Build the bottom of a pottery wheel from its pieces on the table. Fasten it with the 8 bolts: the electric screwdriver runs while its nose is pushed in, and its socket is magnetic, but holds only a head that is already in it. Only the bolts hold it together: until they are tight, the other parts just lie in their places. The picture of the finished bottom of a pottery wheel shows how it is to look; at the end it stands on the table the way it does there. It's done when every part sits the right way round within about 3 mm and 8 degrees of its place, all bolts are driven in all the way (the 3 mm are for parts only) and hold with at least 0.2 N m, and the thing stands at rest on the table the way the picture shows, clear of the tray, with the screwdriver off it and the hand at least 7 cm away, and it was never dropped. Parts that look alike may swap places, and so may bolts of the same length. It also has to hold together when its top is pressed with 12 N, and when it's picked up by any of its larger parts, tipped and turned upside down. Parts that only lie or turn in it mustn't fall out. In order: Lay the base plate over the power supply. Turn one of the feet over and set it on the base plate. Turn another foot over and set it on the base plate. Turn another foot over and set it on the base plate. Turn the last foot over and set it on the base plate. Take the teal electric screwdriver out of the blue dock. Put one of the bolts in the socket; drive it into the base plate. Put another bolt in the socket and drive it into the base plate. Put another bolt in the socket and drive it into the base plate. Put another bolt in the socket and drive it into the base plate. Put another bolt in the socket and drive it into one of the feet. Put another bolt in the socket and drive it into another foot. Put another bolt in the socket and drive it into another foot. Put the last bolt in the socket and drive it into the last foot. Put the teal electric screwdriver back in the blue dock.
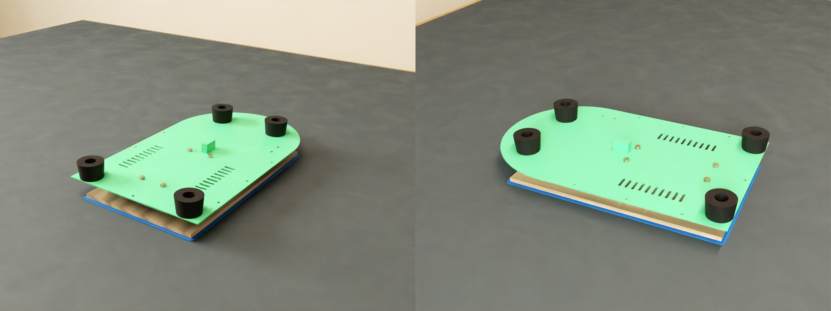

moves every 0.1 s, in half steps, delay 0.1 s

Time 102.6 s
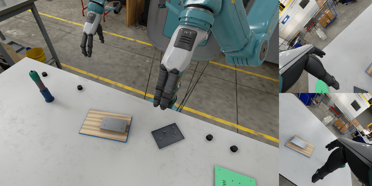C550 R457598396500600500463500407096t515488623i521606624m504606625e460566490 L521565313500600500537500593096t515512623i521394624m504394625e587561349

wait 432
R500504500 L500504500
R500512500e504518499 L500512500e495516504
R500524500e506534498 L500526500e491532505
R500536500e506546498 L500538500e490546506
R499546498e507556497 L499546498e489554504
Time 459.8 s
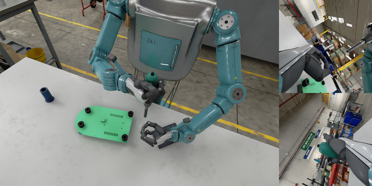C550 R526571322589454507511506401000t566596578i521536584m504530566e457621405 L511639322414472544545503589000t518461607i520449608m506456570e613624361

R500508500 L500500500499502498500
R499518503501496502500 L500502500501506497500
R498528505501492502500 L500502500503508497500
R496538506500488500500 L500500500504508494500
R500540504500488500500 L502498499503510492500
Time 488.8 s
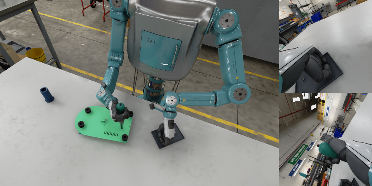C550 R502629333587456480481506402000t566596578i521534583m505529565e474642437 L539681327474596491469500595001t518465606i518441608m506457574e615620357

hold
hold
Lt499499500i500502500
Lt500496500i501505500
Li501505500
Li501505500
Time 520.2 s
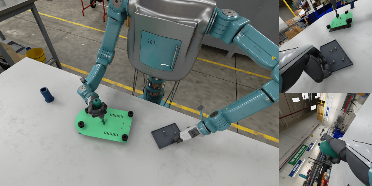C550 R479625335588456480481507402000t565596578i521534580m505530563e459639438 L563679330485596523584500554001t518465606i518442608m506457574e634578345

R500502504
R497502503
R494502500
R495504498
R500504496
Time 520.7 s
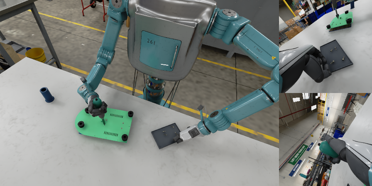C550 R479625336588456480481506402000t565596578i521534580m505530563e459639438 L563679330485596523584500554001t518465606i518442608m506457574e634578345

hold
R502506499
hold
hold
hold
hold
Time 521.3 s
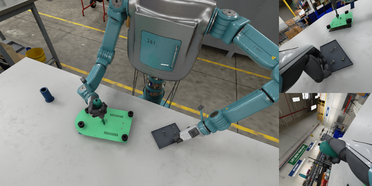C550 R479625335588457480481507402000t565596578i521534580m505530563e459639438 L563679330485596523584500554001t518465606i518442608m506457574e634578345

hold
hold
hold
Ri501501489
R501496502
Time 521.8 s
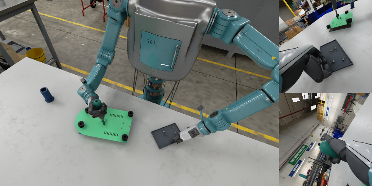C550 R479626335587456480481507402000t565596578i521534580m505530563e459640438 L563679330485596523584500554001t518465606i518442608m506457574e634578345

hold
hold
R500498500502500499500
hold
hold
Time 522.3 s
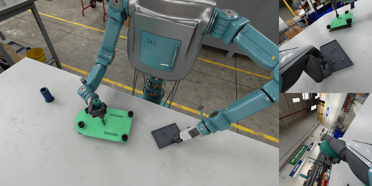C550 R479625335587455480481507402000t565596578i521534580m505530563e459639438 L563679330485596523584500554001t518465606i518442608m506457574e634578345

hold
hold
hold
R503496501
R503494501
R502494499
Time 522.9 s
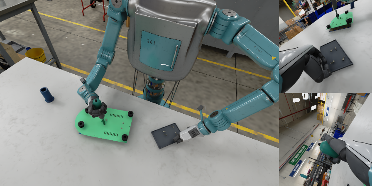C550 R479625335587455480481506402000t565596579i521534580m505530563e459639438 L563679330485596523584500554001t518465606i518442608m506457574e634578345

R500494500i501501489
R500494500
hold
hold
R500498500
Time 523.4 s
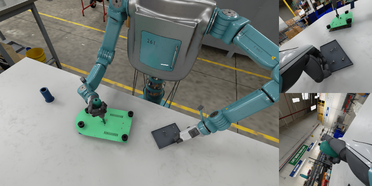C550 R479624335587455480481507402000t565596579i521534579m505530563e459639438 L563679330485596523584500554001t518465606i518442608m506457574e634578345

hold
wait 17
R500498500499500503500
R501498504
R502498506498500501500
R502498506496500501500
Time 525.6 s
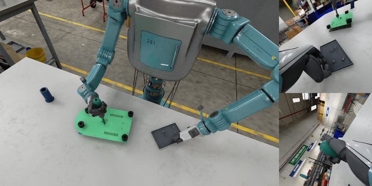C550 R479624336587455480481506402000t564596579i521534579m505530563e459640439 L563679330485596523584500554001t518465606i518442608m506457574e634578345

R503496503497500503500
hold
R501498502499500503500
hold
hold
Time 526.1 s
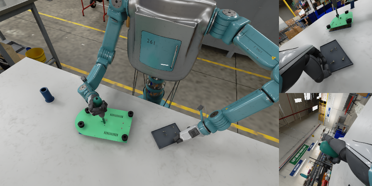C550 R479623337588456481481504402000t564596579i521534579m505530563e459640439 L563679330485596523584500554001t518465606i518442608m506457574e634578345

hold
hold
hold
hold
hold
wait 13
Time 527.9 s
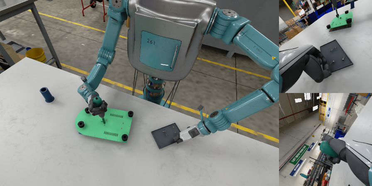C550 R479623337588456481481504402000t564596579i521534579m505530563e459640439 L563679330485596523584500554001t518465606i518442608m506457574e634578345

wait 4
R503500501499500503500
R503500501497500503500
R503502503496500506500
hold
hold
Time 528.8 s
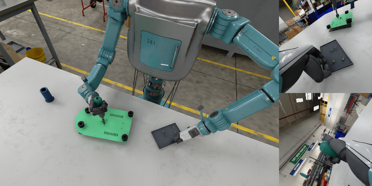C550 R480624337589458482481501402000t564596579i521534579m505530563e460640439 L563679330485596523584500554001t518465606i518442608m506457574e634578345

hold
hold
hold
hold
hold
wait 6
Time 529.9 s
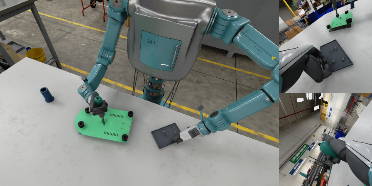C550 R480624337589458482481501402000t564596579i521534579m505530563e460640439 L563679330485596523584500554001t518465606i518442608m506457574e634578345

hold
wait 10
R502500499
R502502499
hold
R500500500
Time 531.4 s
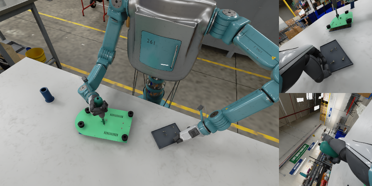C550 R480625337589458482481501402000t564596579i521534579m505530563e460640439 L563679330485596523584500554001t518465606i518442608m506457574e634578345

R499500498
hold
R502500499
hold
R499500503
hold
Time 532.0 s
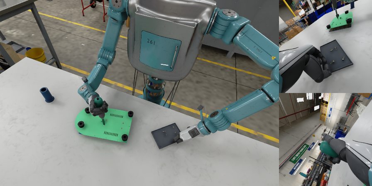C550 R480625337589458482481501402000t564596579i521534579m505530563e460640438 L563679330485596523584500554001t518465606i518442608m506457574e634578345

R497500499
R501502497
R502502499
R501502502
R498502501
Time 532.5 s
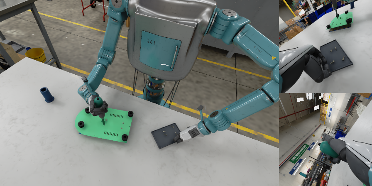C550 R480625337589458482481501402000t565596579i521534579m505530563e460640438 L563679330485596523584500554001t518465606i518442608m506457574e634578345

hold
R500502500
R502504499
hold
R500504500
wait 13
R500502500
R500500500
R501498502
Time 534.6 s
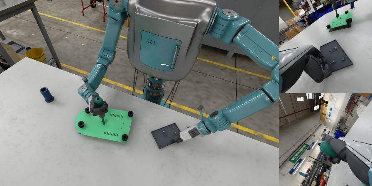C550 R480625337589459482481501402000t565596579i521534579m505530563e460640438 L563679330485596523584500554001t518465606i518442608m506457574e634578345

R503500503
R501500502
R496500500
R497496497
R503496497
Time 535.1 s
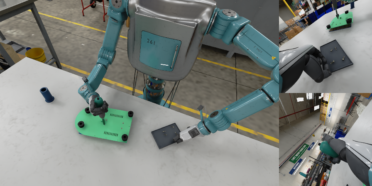C550 R480625337589458482481501402000t565596579i521534579m505530563e460640438 L563679330485596523584500554001t518465606i518442608m506457574e634578345

R504498499
R500500504
R497500503
R499498496
hold
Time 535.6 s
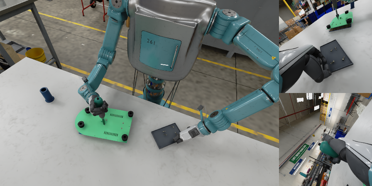C550 R480625337589458482481501402000t564596579i521533579m505530563e460640438 L563679330485596523584500554001t518465606i518442608m506457574e634578345

R502500499
R501502504
hold
hold
hold
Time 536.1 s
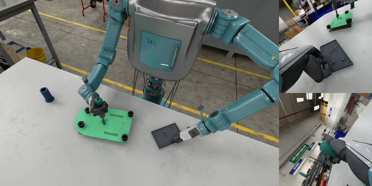C550 R480625337589458482481501402000t564596579i521533579m505530563e460640438 L563679330485596523584500554001t518465606i518442608m506457574e634578345

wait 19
R501500502
R501502502
R500504500
R500504500
R500504500
R500504500
hold
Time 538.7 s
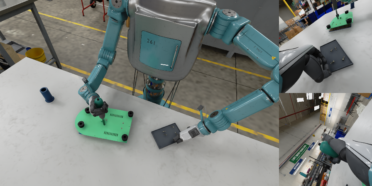C550 R480627337589458482481501402000t564596579i521533579m505530563e461640438 L563679330485596523584500554001t518465606i518442608m506457574e634578345

hold
R500502500
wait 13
R500504500
R500506500
hold
